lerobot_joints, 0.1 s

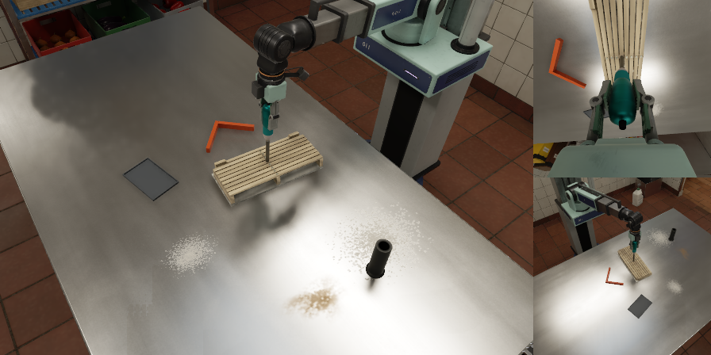R joints -8 99 85 85 0 -96 15, 678 91 204, 5 0 -100, 12 99 0, 34. Torso joints 605. Base. Camera 1203 821 987, -38 -54 -75, -82 58 0
{"j1.pos": -8.2, "j2.pos": 98.8, "j3.pos": 85.3, "j4.pos": 85.3, "j5.pos": -0.2, "j6.pos": -96.2, "j7.pos": 14.8, "grip.pos": 35, "t1.pos": 605.0, "forward.pos": 0.0, "left.pos": 0.0, "turn_left.pos": 0.0}

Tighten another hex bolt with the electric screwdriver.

{"j1.pos": -8.9, "j2.pos": 99.0, "j3.pos": 81.8, "j4.pos": 81.8, "j5.pos": -1.1, "j6.pos": -95.4, "j7.pos": 15.3, "grip.pos": 25, "t1.pos": 604.7, "forward.pos": 0.0, "left.pos": 0.0, "turn_left.pos": 0.0}
